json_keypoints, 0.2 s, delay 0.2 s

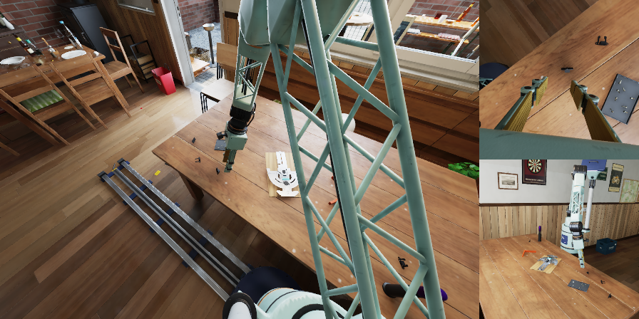R 425 600 850, -24 13 -96, 71 70 -9, 64. Base. Head 34 53. Camera 41 252 1576, 50 34 -80, 56 -83 0
{"arm": {"points": [454.1, 584.6, 965.3, 394.8, 570.4, 853.6, 455.1, 629.2, 846.2]}, "base": [0.0, 0.0, 0.000], "head": [0.599, 0.928]}

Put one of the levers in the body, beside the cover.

{"arm": {"points": [437.3, 616.5, 937.4, 384.1, 601.6, 822.8, 432.7, 670.8, 822.4]}, "base": [0.0, 0.2, 0.000]}
